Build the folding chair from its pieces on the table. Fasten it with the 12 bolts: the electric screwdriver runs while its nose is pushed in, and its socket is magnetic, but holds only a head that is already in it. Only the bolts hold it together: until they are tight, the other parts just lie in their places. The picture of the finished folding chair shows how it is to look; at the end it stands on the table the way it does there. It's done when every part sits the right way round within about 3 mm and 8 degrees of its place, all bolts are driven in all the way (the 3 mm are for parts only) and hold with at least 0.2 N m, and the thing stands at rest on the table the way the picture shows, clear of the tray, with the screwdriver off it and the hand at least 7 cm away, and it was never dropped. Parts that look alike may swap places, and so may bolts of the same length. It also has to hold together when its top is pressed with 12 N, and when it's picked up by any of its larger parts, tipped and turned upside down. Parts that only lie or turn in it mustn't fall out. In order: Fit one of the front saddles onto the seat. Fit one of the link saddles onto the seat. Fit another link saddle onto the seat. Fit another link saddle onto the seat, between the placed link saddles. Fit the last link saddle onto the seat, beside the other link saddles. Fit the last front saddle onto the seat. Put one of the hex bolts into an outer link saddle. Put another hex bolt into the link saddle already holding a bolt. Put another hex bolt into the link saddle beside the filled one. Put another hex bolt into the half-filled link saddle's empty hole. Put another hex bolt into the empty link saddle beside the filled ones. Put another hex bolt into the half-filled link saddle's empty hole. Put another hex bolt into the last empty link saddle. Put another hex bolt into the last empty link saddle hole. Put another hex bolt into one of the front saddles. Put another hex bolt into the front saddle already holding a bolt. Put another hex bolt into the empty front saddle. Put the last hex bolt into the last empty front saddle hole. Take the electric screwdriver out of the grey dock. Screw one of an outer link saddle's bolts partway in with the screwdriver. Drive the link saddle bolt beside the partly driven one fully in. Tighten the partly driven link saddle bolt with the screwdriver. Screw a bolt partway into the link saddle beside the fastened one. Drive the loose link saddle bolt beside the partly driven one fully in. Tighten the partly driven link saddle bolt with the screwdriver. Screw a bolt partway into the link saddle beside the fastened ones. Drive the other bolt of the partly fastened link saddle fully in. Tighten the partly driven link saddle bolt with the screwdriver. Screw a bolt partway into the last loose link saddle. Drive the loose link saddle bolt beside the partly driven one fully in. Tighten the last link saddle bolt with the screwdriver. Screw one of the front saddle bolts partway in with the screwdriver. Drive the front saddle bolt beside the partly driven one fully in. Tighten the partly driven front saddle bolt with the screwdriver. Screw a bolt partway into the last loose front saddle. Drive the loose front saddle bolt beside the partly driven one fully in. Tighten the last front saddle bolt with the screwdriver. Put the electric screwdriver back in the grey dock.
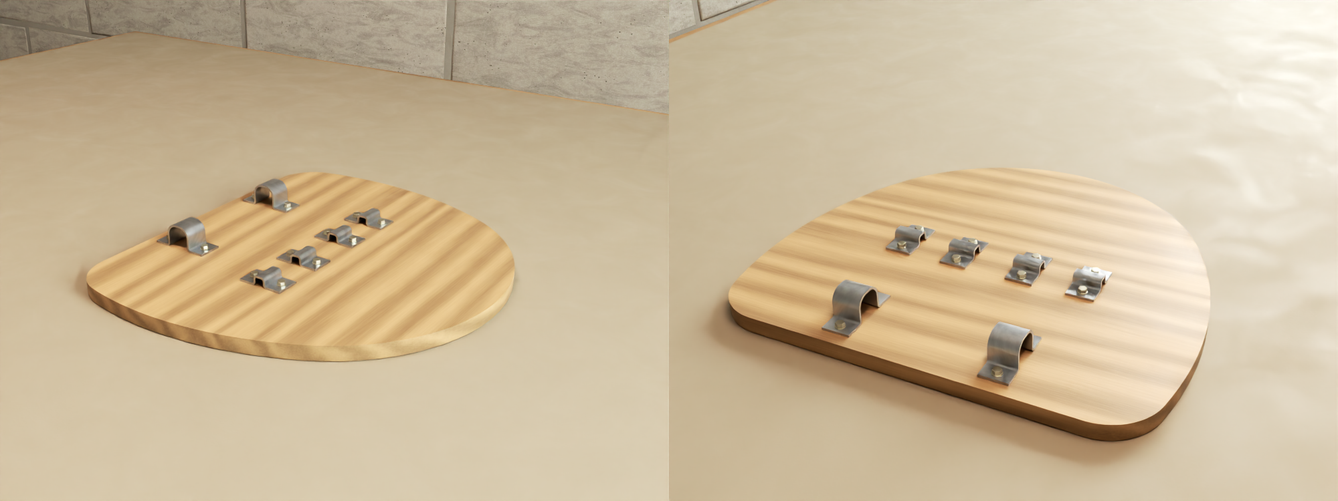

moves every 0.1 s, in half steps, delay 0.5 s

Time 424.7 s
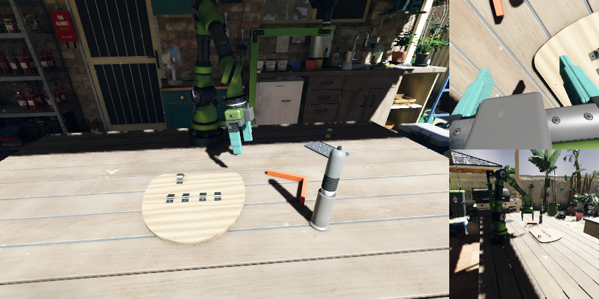C527 R521575407523597492473499404094e481473468

R576484577504450480500
R572484582506450481500
R568482586507450483500
R564482585510450482500
R557482577510454485500
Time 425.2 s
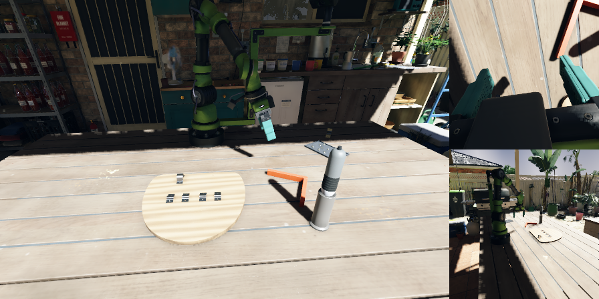C527 R543571426538592506517499401094e481473471

R549484562509462487500
R535490545507474492500
R520496526504484495500
R509498511
hold
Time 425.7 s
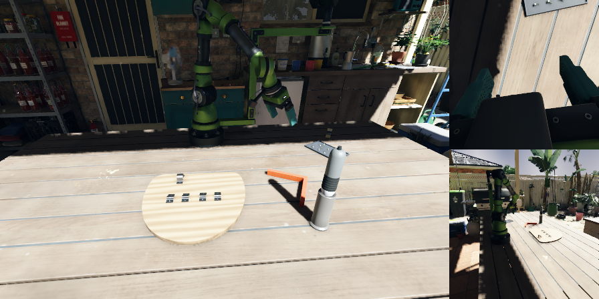C527 R560567446544585529555500417094e486473469

hold
hold
hold
hold
hold
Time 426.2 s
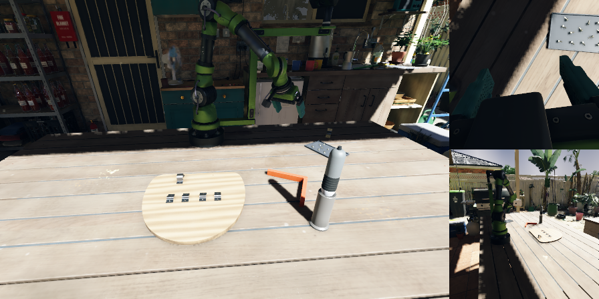C527 R566566455542581540569499428094e489474467

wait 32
R500500500500500500496
R510504504500498500500
R523508510499498502500
R542518521497496503500
R561526530495492506500e545514473
R579532535492490506496
R587534534492492506500e568530462
R590536540492490506496e573538460
R590538540492490506500e576544463
